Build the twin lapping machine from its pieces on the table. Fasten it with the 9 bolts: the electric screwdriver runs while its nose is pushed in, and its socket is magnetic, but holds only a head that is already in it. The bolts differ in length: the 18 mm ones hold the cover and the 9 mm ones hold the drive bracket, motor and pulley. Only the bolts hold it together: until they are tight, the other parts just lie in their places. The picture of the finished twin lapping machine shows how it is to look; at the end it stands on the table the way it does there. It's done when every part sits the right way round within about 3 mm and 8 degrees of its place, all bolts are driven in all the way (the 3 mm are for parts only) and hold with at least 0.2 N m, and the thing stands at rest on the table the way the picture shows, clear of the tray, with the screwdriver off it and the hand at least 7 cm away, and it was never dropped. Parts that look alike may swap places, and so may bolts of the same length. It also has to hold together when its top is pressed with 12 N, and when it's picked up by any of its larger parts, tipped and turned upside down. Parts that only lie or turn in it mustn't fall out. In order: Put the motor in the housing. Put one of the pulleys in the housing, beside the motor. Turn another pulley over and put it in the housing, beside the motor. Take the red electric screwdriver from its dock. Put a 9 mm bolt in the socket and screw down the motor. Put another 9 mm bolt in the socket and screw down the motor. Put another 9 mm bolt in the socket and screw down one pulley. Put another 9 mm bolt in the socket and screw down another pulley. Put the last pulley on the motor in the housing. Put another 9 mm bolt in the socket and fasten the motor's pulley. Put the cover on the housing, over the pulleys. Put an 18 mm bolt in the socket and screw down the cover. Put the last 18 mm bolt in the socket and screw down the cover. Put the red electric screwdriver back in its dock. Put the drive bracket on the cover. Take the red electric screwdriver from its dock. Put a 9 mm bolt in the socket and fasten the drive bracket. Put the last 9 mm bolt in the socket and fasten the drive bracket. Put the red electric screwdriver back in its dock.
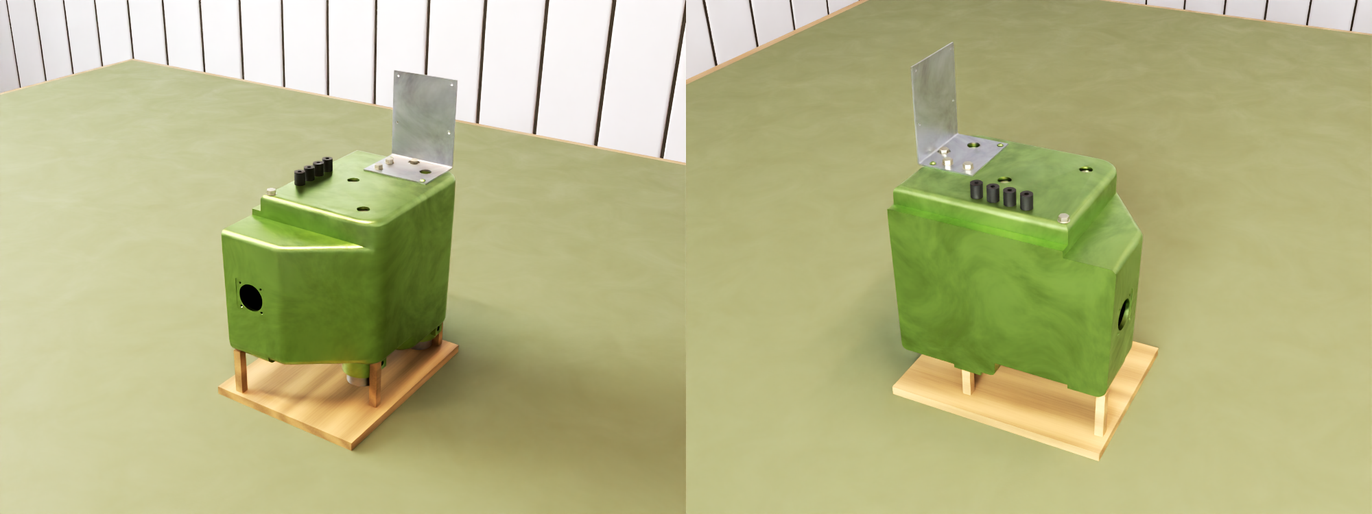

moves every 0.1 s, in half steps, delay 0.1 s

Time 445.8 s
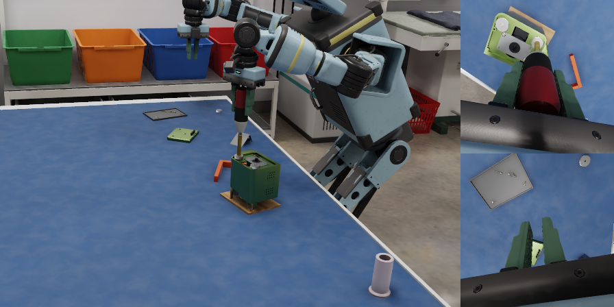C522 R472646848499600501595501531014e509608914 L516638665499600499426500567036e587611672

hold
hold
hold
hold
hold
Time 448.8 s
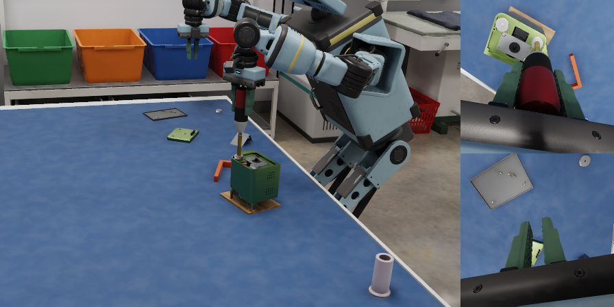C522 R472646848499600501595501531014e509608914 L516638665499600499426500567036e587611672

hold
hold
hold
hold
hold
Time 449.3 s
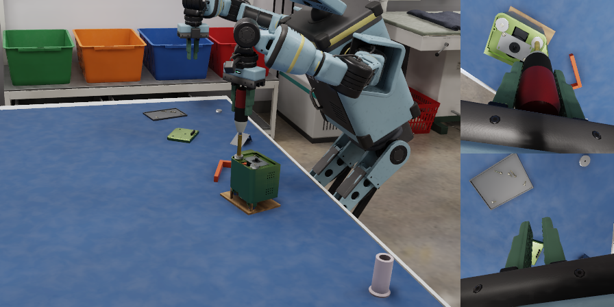C522 R472646848499600501595501531014e509608914 L516638665499600499426500567036e587611672

hold
hold
hold
hold
hold
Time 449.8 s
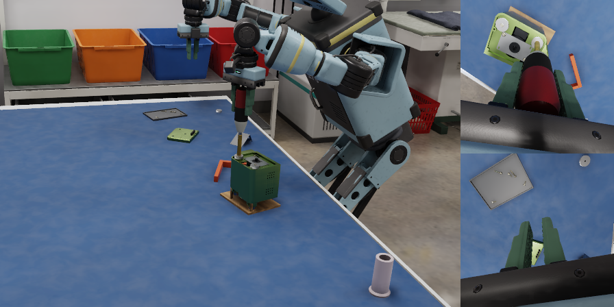C522 R472646848499600501595501531014e509608914 L516638665499600499426500567036e587611672

hold
hold
hold
hold
hold
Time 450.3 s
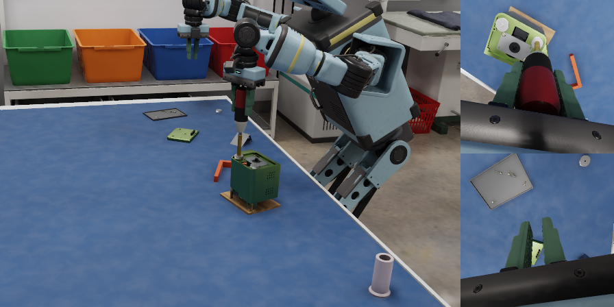C522 R472646848499600501595501531014e509608914 L516638665499600499426500567036e587611672

hold
hold
hold
hold
hold
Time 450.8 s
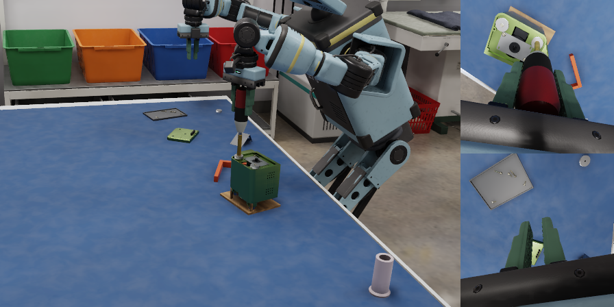C522 R472646848499600501595501531014e509608914 L516638665499600499426500567036e587611672

hold
R500500500 L498508501
R500504510500504500500 L500496500e503492500
R501508522500508500500 L503480500500500500500e506478501
R499518540500516500500e518514529 L507468503e508470501
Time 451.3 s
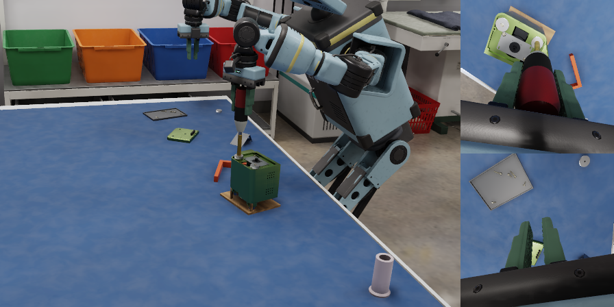C522 R472647849499600501596501530014e509608915 L516637665499600499426500567036e587610672

R496526560500524500504 L512458503e510468503
R496534580500530500500 L525446511e520464500
R499534592500534500500 L542438517e536460499
R502534595500538500500e554516557 L553442519e544466496
R499536594500538500505 L556456516502500499500
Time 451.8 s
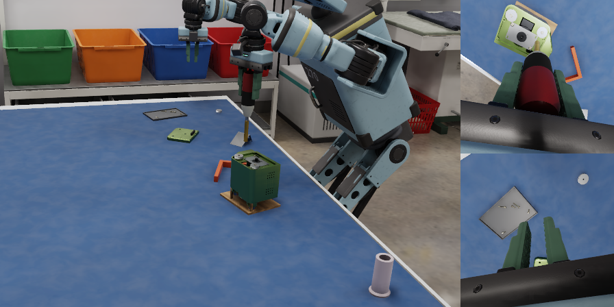C522 R471653864499600501600501510018e518613927 L520627667499600499426500567036e592600672

R495532592500536500500 L541466512
R496538594502536499500 L526482508e523490498
R496536594500538500500 L514490505
R498536593500538500504
R497536591500538500500
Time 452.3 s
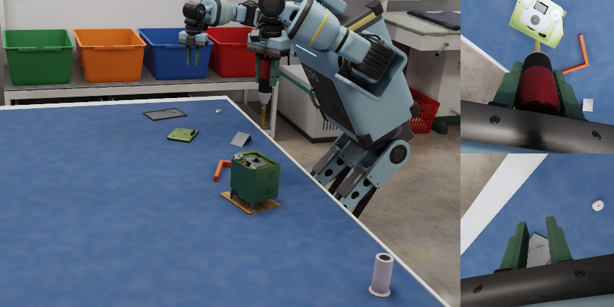C522 R471664893500600501595500470023e532617939 L531618670499600500426500567036e600597671

R496534590500536500500
R498534593500536500500
R499536597503538500505
R499536597503538500500
R497534596500536500500
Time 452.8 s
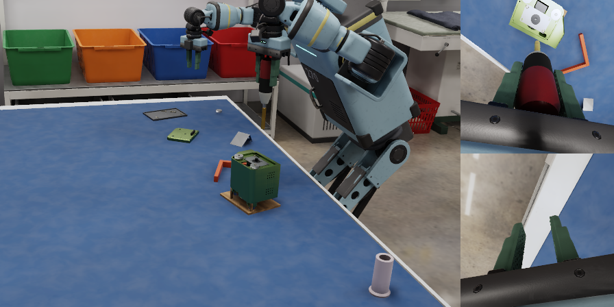C522 R471674919501600501579500438032e543620945 L531618670499600500426500567036e600597671

R497536596500536500500
R497540596500538500506
R496540594501538502500
R494536591501536502500
R496530580502532499500
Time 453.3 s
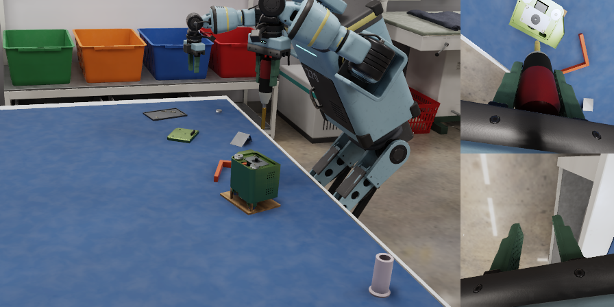C522 R471683943501600501555500416038e547621947 L531618670499600500426500567036e600597671

R501524566502526499500
R501518546501518502500
R500512527501510502500
R499504513
hold
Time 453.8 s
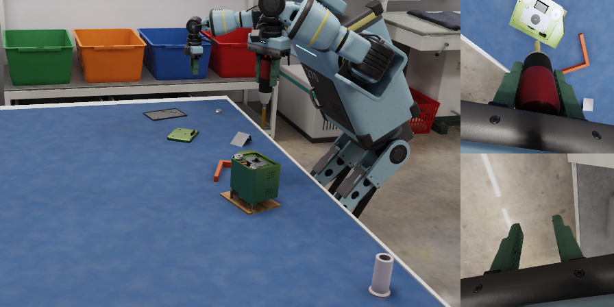C522 R470690962501600501532500405038e544622946 L531618670499600500426500567036e600597671

hold
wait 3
B500502500
B500505500
R500500500 B500508500
R500500500500502500500 B500511500
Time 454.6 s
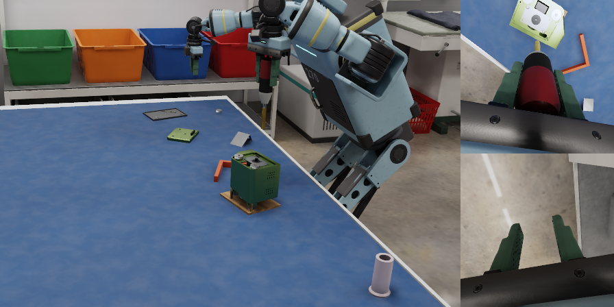C522 R470691961501600501532501405038e544622945 L531618670500600500426500567036e601597670

B500515500
B500518500
B500520500
B500523501
B500526501
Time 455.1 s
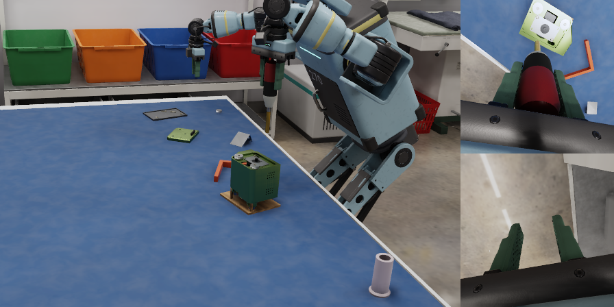C522 R473690953501600501531501405038e547622936 L534618661499600500426500567036e603597662

B500528500
B500530500
B500531500
B500533500
B500535500
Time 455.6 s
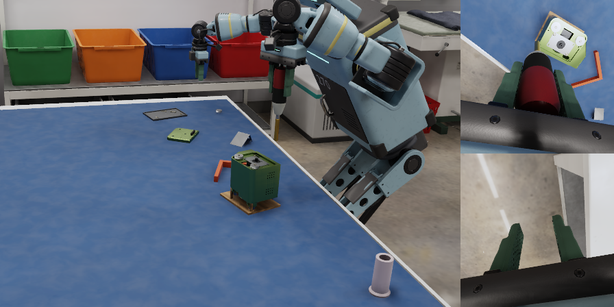C522 R478691938501600501531501405038e551622921 L539618646499600500426500567036e608597647

B500536501
B500537501
B500538500
B500539500
B500539500
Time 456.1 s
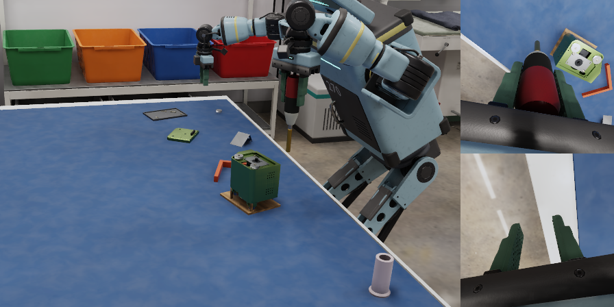C522 R484691918501600501531501405038e557622902 L546618627499600500426500567036e615597627

B500538501
R500500500 B500537501
L500496503 B500537500
B500536500
B500535500
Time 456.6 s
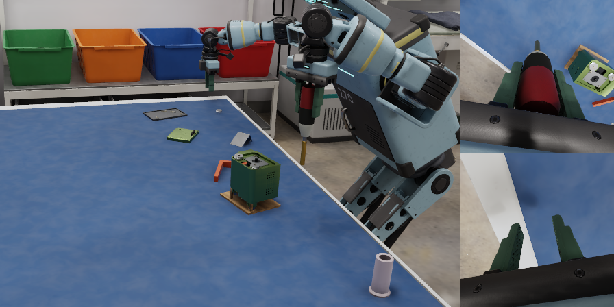C522 R490691898501600501532501405038e564622882 L553618606500600500425500567036e622597607

B500533500
B500532500
B500530501
B500528501
B500525500
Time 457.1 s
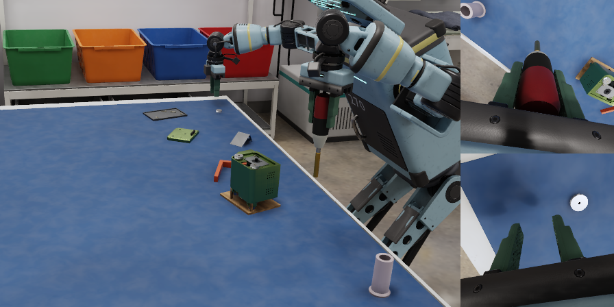C522 R496690880501600501532501405038e569622864 L558618589499600500425500567036e628597590

B500522500
B500520500
B500517500
B500514500
B500511500
